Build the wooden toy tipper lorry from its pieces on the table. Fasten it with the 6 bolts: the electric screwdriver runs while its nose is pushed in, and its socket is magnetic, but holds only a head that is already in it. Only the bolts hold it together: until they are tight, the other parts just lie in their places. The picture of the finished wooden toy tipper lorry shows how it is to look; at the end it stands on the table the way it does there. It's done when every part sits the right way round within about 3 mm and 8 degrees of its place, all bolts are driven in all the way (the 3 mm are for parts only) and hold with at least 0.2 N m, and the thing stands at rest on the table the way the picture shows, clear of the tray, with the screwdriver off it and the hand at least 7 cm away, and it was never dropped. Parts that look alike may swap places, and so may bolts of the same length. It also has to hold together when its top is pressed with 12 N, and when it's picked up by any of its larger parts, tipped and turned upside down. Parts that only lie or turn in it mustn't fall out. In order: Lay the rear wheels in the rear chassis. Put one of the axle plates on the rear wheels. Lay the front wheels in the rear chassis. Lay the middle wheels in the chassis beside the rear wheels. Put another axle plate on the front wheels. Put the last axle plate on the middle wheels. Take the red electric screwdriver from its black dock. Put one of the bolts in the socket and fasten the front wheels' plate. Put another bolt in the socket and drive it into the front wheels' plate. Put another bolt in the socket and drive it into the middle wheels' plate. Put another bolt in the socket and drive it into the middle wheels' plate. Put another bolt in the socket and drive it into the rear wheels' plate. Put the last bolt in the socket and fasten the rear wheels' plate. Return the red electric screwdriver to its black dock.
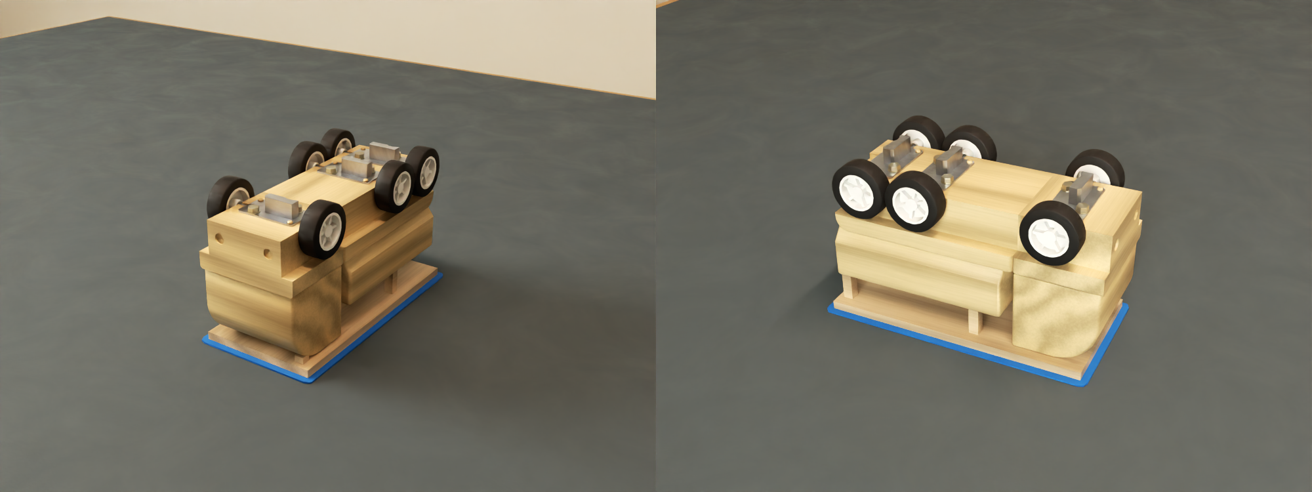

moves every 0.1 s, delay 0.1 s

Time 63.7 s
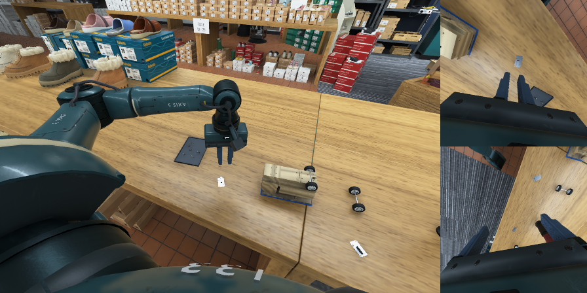C542 R610556266496600501485499599110e625526195 L504605349497600500400497498018e428552339 E535542

L495515502500503500500
L500508501
hold
hold
hold
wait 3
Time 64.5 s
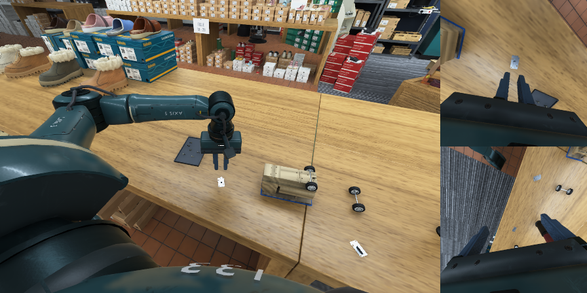C542 R610556266496600501485499599110e625526195 L502611350497600500400497502018e426554338 E535542

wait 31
L500501499
L500504498500499500500
L500507496500498500500
L501511495500497500500
L502515494500496500500
L501518494500496500500
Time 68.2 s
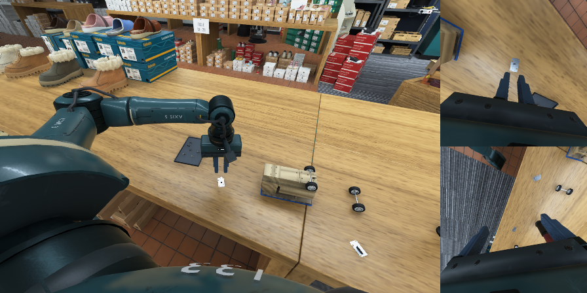C542 R610556266496600501485499599110e625526195 L502614349497600500400497499018e426555338 E535542

L500517496500497500500
L500515498
L500513499
L500510499
L500507500
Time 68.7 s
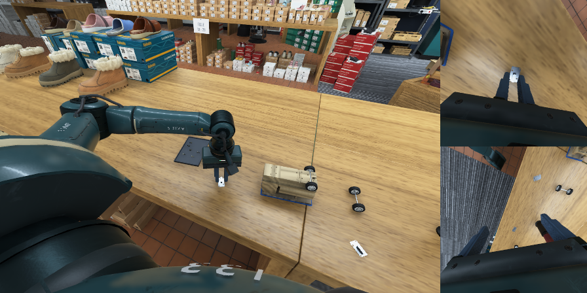C542 R610556266496600501485499599110e625526195 L502623347497600499400497495018e427558337 E535542

L500504500
hold
hold
L500502500500500500482
hold
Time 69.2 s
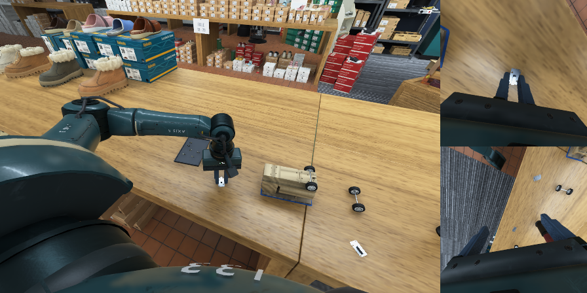C542 R610556266496600501485499599110e625526195 L502624347497600500400496495018e427559337 E535542

hold
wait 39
L500501500
L500498500
L501490500500499500500
L502480500500497500500
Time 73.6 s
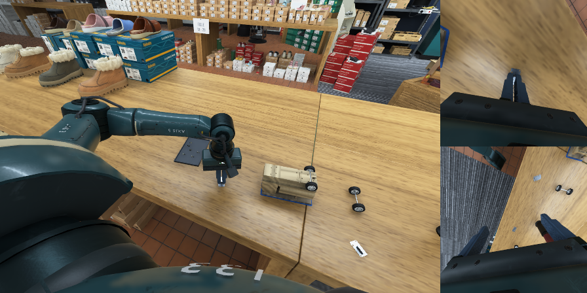C542 R610556266496600501485499599110e625526195 L502624346496600499400496495004e427559337 E535542

L505473499500492500500
L511469499500486500500
L518467498500478500500
L524466496500470500500
L528468495499464500500e529492510
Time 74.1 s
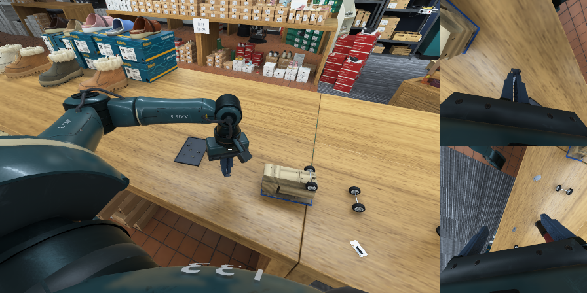C542 R610556266496600501485499599110e625526195 L507609346497600499404497473004e430555339 E535542

L530473496499462500500
L530479496500462500500
L530482495500462500500
L530484495500463500500
L528487495501465500500
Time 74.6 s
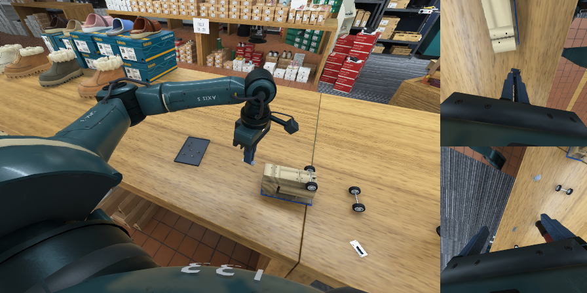C542 R610556266496600501485499599110e625526195 L522595344498600496445496417005e447552344 E535542

L527488494501465500500
L529488494500463500500e529490500
L531489494500462499500e529485499
Re500501500 L530492494500462499500
L530494494500462500500e529495496
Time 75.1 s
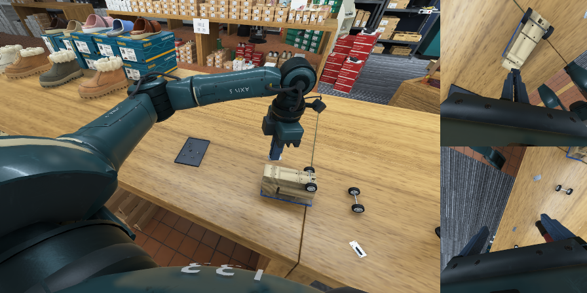C542 R610557266496600501485499599110e625526195 L537589341501600496512496401004e464549344 E535542

L530495494500462500500
L530497494501462500500
L529503494500462500500
L528508495500465499500
L525512495501469499500
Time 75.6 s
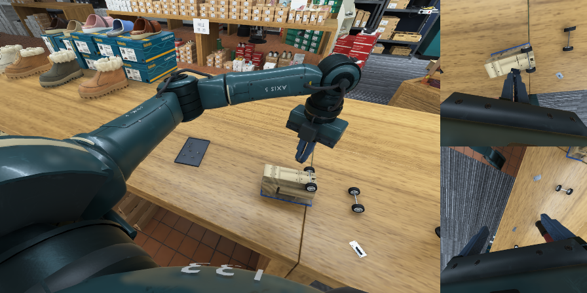C542 R610557266496600501485499599110e625526195 L553587337503600498575496434004e481547340 E535542

L519516496501474500500
L515518497500481500500
L509516498500489500500
L503512499500495499500
L501508500
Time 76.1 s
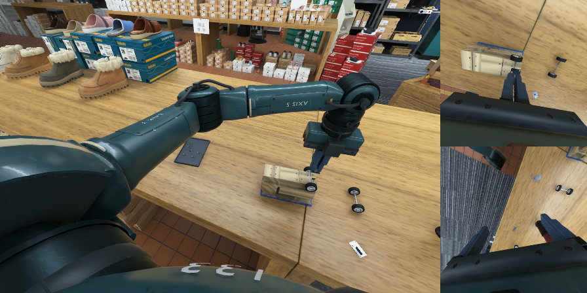C542 R610557266496600501485499599110e625526195 L562595334503600499596497471005e490551336 E535542

L500503500500500500500
hold
hold
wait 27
L500501500
L499503500
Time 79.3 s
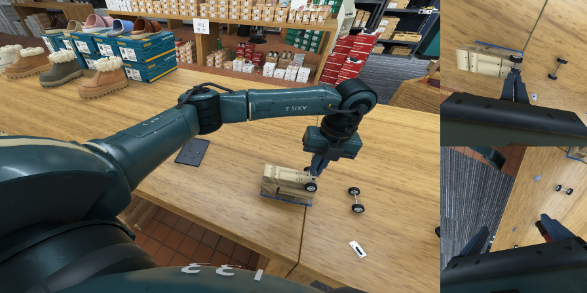C542 R610557266496600501485499599110e625526195 L563597334504600500596496472004e489552336 E535542

L499508499
L499512498
L499514498
L499512499
L500508499
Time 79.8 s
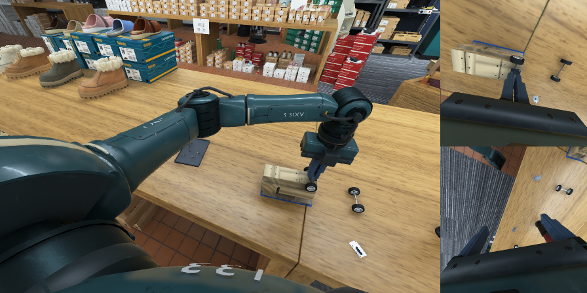C542 R610557266496600501485499599110e625526195 L562602333504600499596496472004e489554336 E535542

L500504500
L500502500
hold
hold
hold
hold
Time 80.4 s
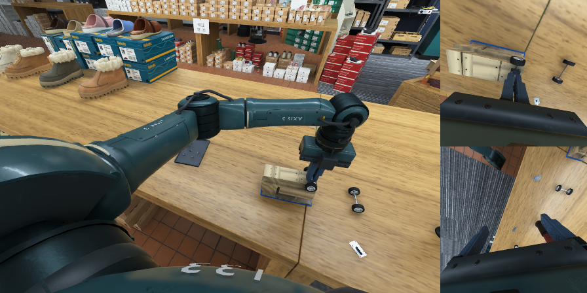C542 R610557266496600501485499599110e625526195 L562604333504600499596496472005e489555336 E535542

hold
hold
L501501501
L501501502
L500501503
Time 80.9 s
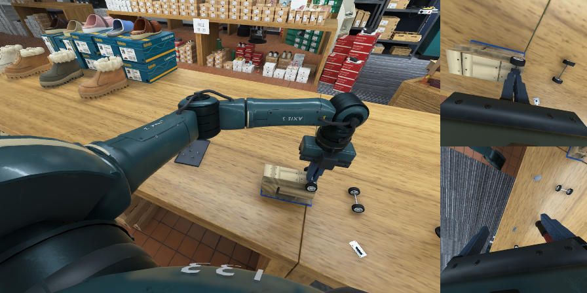C542 R610557266496600501485499599110e625526195 L562604334504600499596496472004e489555336 E535542

L498501503
L497501502
L497501500
L498501498
L500501498
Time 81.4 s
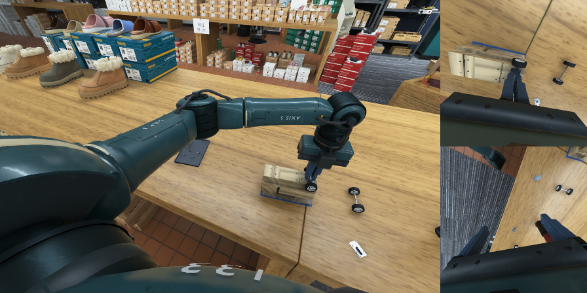C542 R610557266496600501485499599110e625526195 L561604334504600500596496472005e488555336 E535542

L501501498
L503501499
L502501500
L500502501
L500502501
